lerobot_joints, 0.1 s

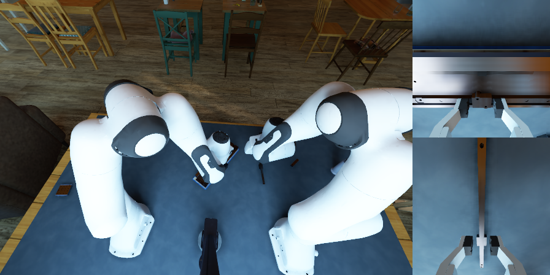R joints 10 14 5 155 -6 11 17, 437 -255 48, -2 -1 -100, 5 -100 0, 24. L joints 50 23 2 141 -3 15 -69, 344 -13 36, 0 0 -100, 83 -56 0, 34. Camera -87 7 904, 58 5 -81, 9 -100 0
{"right_j1.pos": 9.6, "right_j2.pos": 14.4, "right_j3.pos": 4.7, "right_j4.pos": 155.4, "right_j5.pos": -5.9, "right_j6.pos": 11.4, "right_j7.pos": 16.8, "right_grip.pos": 29, "left_j1.pos": 50.3, "left_j2.pos": 23.3, "left_j3.pos": 1.9, "left_j4.pos": 141.4, "left_j5.pos": -3.0, "left_j6.pos": 15.4, "left_j7.pos": -69.2, "left_grip.pos": 43}

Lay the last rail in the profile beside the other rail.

{"right_j1.pos": 9.8, "right_j2.pos": 15.2, "right_j3.pos": 4.4, "right_j4.pos": 155.2, "right_j5.pos": -6.2, "right_j6.pos": 10.8, "right_j7.pos": 17.0, "right_grip.pos": 29, "left_j1.pos": 50.3, "left_j2.pos": 23.3, "left_j3.pos": 1.9, "left_j4.pos": 141.4, "left_j5.pos": -3.0, "left_j6.pos": 15.4, "left_j7.pos": -69.2, "left_grip.pos": 43}
